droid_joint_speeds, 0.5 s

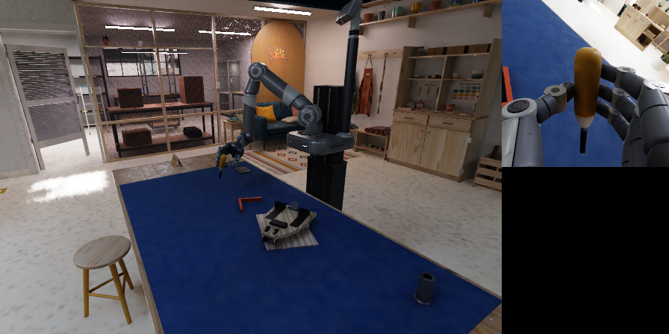R joints 53 46 3 128 75 81 -133, 533 -169 206, 83 46 -33, 56 -72 40, 28, tips 0 -25 174, 30 26 178, 0 26 178, -30 26 177. Torso joints 821. Base. Camera 1134 1188 690, -47 -82 -33, -86 50 -2

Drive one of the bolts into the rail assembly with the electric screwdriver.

[-0.21, 0.05, 0.20, 0.00, 0.00, 0.04, 0.12, 0.91, 0.000, 0.000, 0.000, 0.000, 0.000, 0.000, 0.000, 0.000, 0.000, 0.000, 0.000, 0.000, 0.000, 0.000, 0.000, 0.000]
